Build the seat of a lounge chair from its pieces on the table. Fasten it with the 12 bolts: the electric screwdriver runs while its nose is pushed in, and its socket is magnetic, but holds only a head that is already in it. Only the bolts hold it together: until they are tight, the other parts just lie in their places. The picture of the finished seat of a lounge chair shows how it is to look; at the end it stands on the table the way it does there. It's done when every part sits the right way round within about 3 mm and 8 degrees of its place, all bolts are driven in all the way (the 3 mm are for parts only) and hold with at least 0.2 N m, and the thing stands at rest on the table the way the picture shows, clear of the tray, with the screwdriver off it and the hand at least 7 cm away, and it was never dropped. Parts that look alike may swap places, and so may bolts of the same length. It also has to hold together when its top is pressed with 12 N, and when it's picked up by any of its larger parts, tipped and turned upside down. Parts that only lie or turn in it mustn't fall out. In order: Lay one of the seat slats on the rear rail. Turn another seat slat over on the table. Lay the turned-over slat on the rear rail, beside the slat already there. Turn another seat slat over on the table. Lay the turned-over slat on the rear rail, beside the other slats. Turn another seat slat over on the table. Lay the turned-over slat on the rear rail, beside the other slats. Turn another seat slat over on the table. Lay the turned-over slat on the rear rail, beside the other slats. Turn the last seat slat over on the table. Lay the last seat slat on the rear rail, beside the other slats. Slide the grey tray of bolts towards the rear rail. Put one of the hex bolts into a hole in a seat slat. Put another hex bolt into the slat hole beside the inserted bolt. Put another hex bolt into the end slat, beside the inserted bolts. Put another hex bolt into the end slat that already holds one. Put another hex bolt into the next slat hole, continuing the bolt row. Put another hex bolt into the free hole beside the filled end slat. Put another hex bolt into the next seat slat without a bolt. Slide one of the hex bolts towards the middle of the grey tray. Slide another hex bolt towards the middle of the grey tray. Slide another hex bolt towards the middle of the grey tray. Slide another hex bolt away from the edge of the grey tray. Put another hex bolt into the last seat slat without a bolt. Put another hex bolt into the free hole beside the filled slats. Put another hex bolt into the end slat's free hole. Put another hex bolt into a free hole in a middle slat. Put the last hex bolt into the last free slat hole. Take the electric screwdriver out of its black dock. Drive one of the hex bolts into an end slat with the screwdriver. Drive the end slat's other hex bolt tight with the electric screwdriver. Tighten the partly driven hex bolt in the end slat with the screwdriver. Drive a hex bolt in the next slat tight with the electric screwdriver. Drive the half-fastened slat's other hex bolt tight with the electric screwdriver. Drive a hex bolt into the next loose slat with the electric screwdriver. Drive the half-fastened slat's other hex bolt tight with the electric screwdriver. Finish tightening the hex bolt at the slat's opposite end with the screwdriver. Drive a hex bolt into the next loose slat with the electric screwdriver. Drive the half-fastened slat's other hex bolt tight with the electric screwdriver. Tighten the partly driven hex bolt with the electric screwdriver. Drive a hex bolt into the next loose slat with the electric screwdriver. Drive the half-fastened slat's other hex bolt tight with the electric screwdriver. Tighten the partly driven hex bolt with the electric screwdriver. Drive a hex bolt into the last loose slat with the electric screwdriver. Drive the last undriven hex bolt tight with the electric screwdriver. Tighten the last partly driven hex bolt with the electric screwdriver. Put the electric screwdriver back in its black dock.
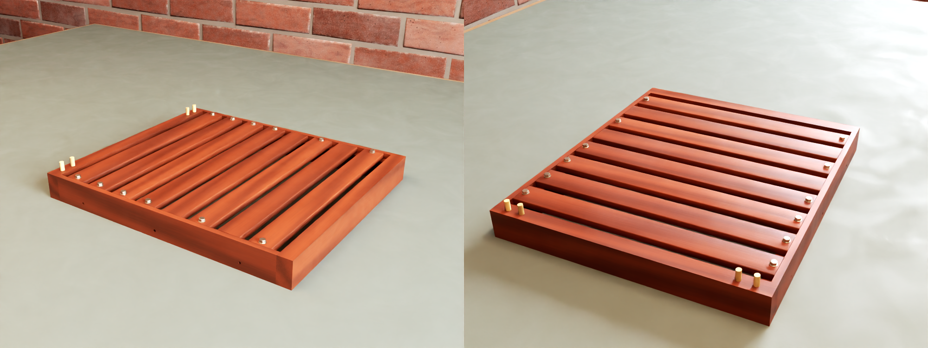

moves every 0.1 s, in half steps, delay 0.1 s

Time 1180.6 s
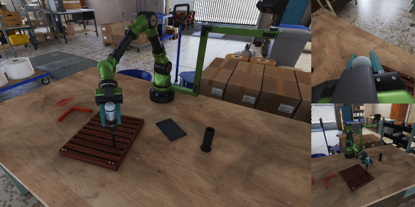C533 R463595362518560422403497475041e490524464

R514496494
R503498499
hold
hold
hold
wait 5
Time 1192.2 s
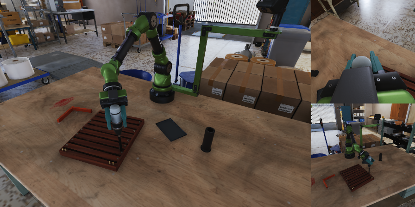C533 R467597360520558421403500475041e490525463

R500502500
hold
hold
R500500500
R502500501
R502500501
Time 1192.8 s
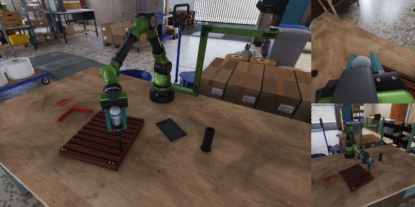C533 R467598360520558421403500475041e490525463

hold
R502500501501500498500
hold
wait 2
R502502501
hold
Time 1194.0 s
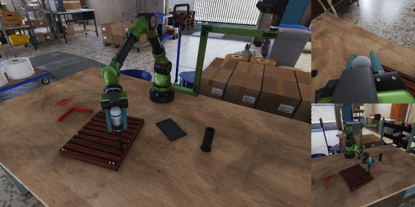C533 R467599360520558421403500475041e490525463

hold
hold
hold
hold
hold
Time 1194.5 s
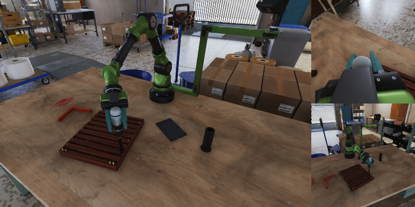C533 R467599360520558421403500475041e490525463

hold
hold
hold
hold
hold
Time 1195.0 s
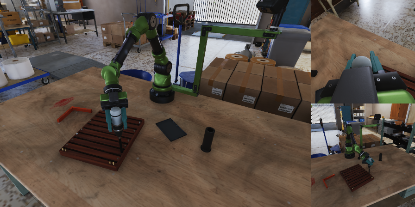C533 R467599360520558421403500475041e490525463

hold
hold
R501506498
R501508498
R501508498
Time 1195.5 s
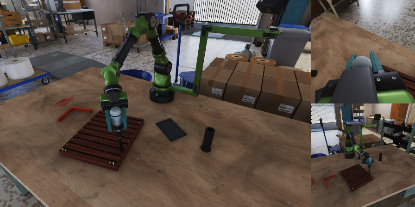C533 R467599360520558421403500475041e490525462

R500510500
R500510500
R501510498
hold
R500512500
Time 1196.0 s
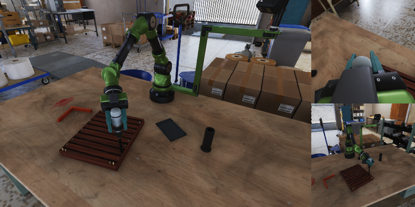C533 R467600360520559421403500475041e489525462

hold
hold
hold
hold
hold
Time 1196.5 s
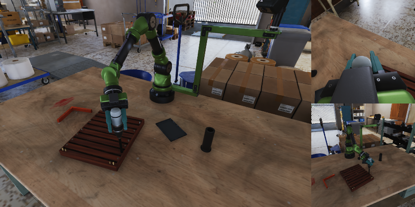C533 R467600360520558421403500475041e489525462

hold
hold
hold
hold
hold
hold
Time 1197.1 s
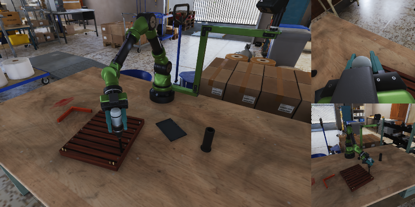C533 R467600360520558421403500475041e489525462

R501508498
R500504500
R500500500
R496498503499500497500
R488496505498500492500
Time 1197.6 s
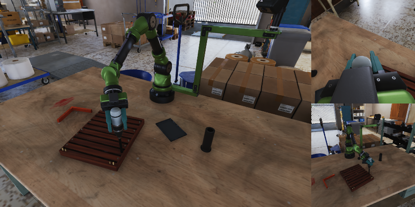C533 R467599360520558421403500475041e490525462

R480498508495500484500
R468500510492500477500
R462500511490500472500
R460502515486500470500
R461502518486502470500
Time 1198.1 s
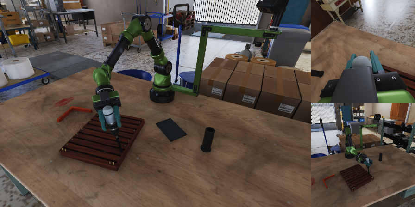C533 R461598362529549418404515474041e483528462

R466500513489502474500
R477498508492500480500
R488492505
R500484504
R512482504503500506500
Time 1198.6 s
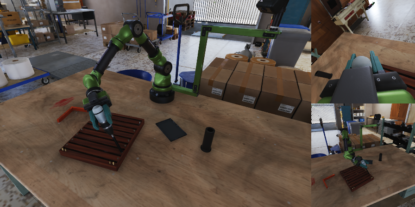C533 R453599366537536414409531473041e474533462

R525486504507500517500
R538486505511500526500
R548488508513500532500
R555492507514500533500
R549496506513500527500
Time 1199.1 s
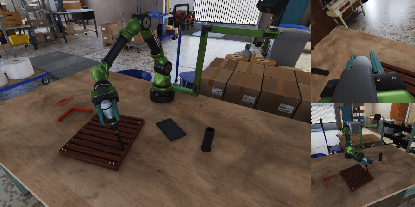C533 R461595367530548417405515475041e484525466

R536496505509500521500
R521498502506500514500
R509498500
R502498501
hold
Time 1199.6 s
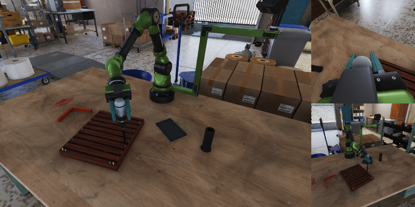C533 R470595368520558421403500476041e493521470

hold
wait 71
R498502499
R498506499
R498506499
R500504500
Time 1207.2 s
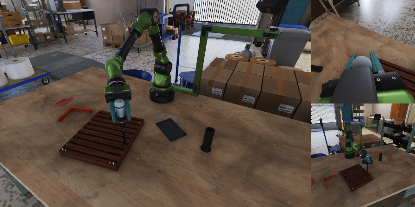C533 R470596368520558421403501475041e493521470

R500502500
R499502502
R499502502
R500500500
hold
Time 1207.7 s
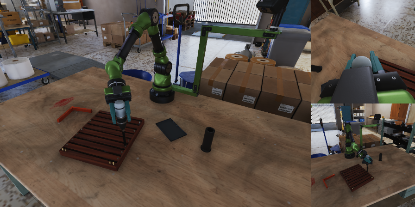C533 R470597368520558421403501476041e493521469

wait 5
R500500500
hold
R499500502
R499500502
hold
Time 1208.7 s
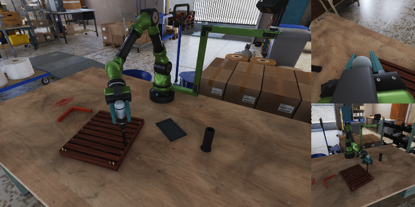C533 R470597368520558421403501475041e492522469

R502502501
hold
R500502500
hold
hold
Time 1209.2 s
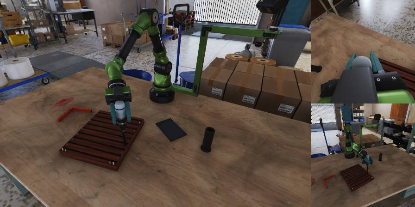C533 R470597368520558421403500476041e492522469

hold
hold
hold
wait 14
R502500501
hold
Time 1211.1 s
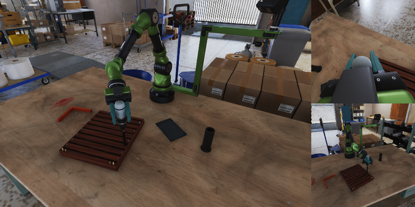C533 R470597368520558421403501476041e492522469

R501500503
R501500503
R502502501
hold
R501506498
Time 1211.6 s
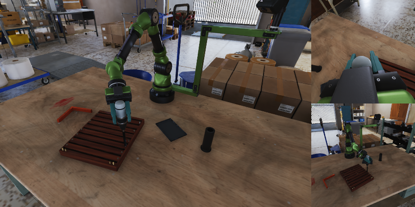C533 R470597368520558421403500476041e492521469

hold
R500506500
R500506500
R501508498
hold
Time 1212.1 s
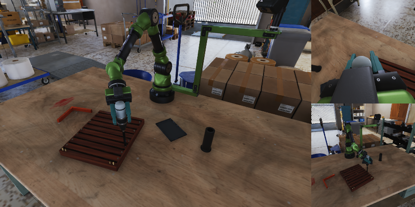C533 R470598368520558421403500476041e492522469

hold
hold
hold
R498506499
hold
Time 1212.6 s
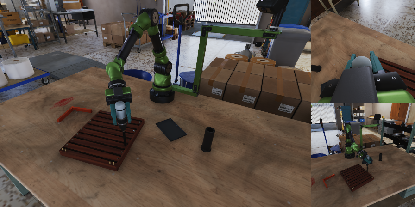C533 R470598368520559422403500476041e492522469

hold
R501506498
R501506498
hold
hold
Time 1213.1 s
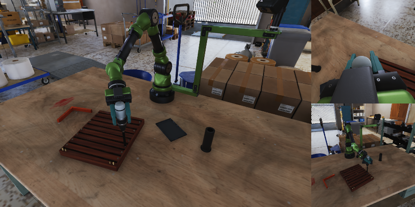C533 R470598368520559421403500476041e492522469

R500506500
hold
hold
hold
hold
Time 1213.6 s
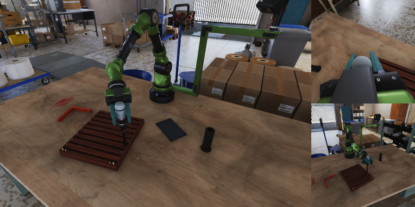C533 R470598368520558421403500476041e492522468

R501504498
R500502500
R500500500
R500500500
R500500500
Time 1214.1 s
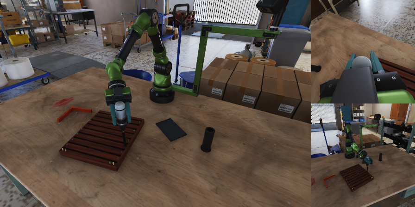C533 R470598368520558421403500475041e492522469

R502498501
hold
R500500500
hold
hold
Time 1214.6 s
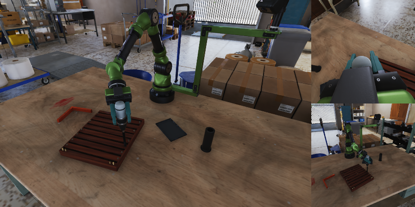C533 R470598368520558421403500475041e492522469

hold
hold
hold
hold
hold
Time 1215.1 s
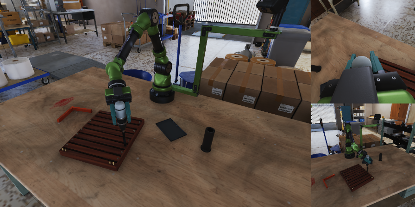C533 R470598368520558421403500476041e492522469

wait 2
R500502500
R501504498
R501506498
R500506500
R500508500
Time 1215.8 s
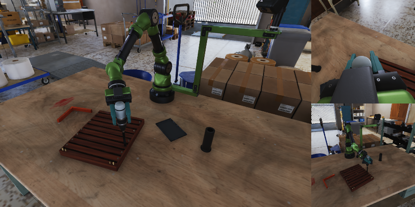C533 R470598368520559421403500476041e492522469

R501508498
R503506499
hold
hold
R500506500
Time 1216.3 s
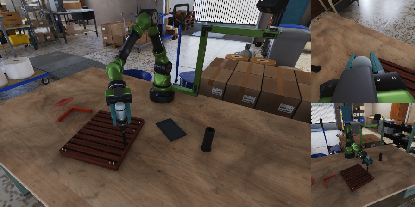C533 R470598368520559421403500476041e492522468

hold
hold
R501506498
hold
hold
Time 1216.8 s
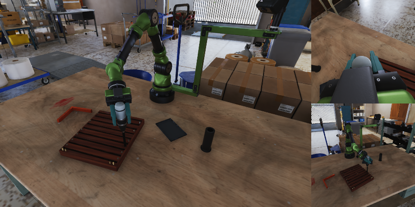C533 R470599368520559422403500476041e492522468

hold
hold
hold
hold
hold
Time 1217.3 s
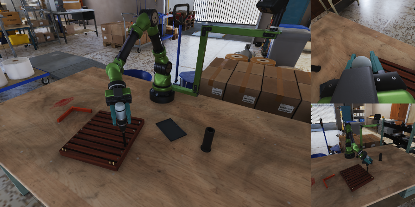C533 R470599368520559422403500476041e492522468

hold
hold
hold
hold
R500502500
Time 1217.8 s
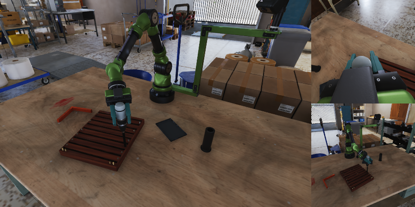C533 R470599368520559422403500476041e492522468

R499500502
R496498503497500496500
R490496506498500492500
R479498509493500483500
R468498513490500476500
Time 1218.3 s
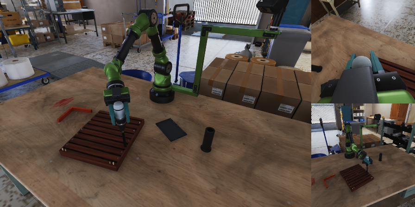C533 R468598369523556420403504475041e491522468

R465500515490500472500
R462502516488500471500
R463500514488500471500
R466500513489500474500
R476494510494500481500
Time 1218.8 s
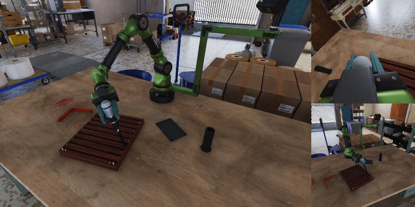C533 R458598373535539415407526474041e480527467

R486488506497500489500
R482486508500500500500
R468486513503500506500
R445488518505500512500
R428490520507500517500
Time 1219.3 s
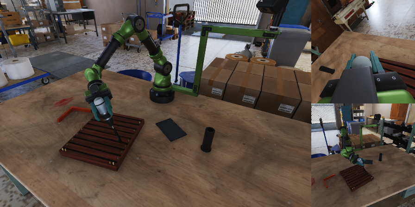C533 R450596376537537415408529473041e476529468

R419492520508500520500
R419494516508500520500
R417498519508502520500
R418500522509502521500
R417496524509500521500
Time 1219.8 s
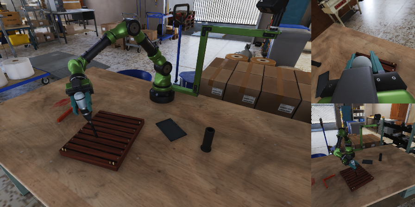C533 R428595382528550418404513475041e471532468

R422494524508500520500
R438496519505502516500
R460496511504500509500
R481498506503500504500
R494498503
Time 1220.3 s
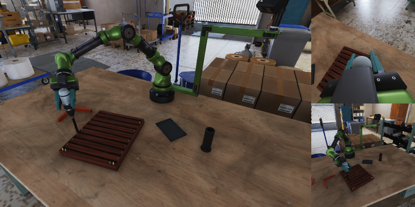C533 R411594386521558421403501475041e465537467

R499498502
hold
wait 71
R500500500
R498504499
R497510501
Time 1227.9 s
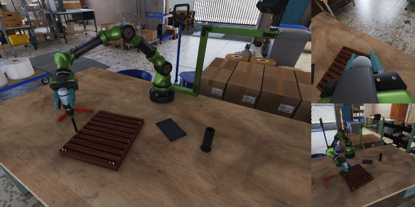C533 R411594386521558421403501475041e464537467

R497510501
R499506502
R500502500
R500500500
R500500500
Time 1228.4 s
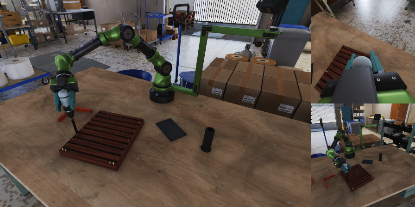C533 R411596386520558421403501475041e463538467

hold
hold
R502500501
hold
R500498500
hold
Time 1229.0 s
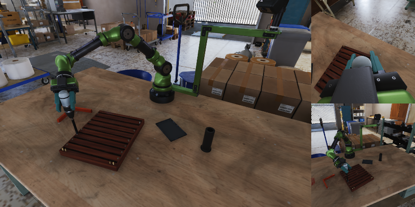C533 R411597386521558421403501475041e463538467

hold
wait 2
R500500500
hold
R502502501
hold
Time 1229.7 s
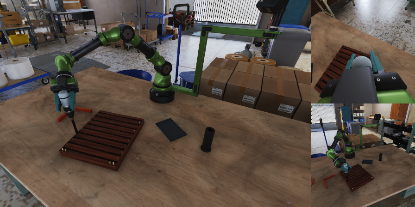C533 R411597386520558421403501475041e463538467

R500504500500500500500
R500504500
hold
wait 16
R498504499
hold
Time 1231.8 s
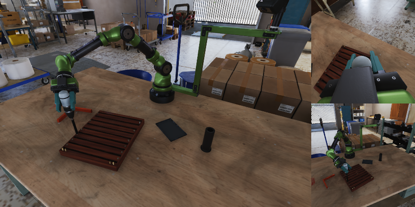C533 R411597386520558421403500475041e464538467

R500506500
hold
R500508500
R503510499
R501510498
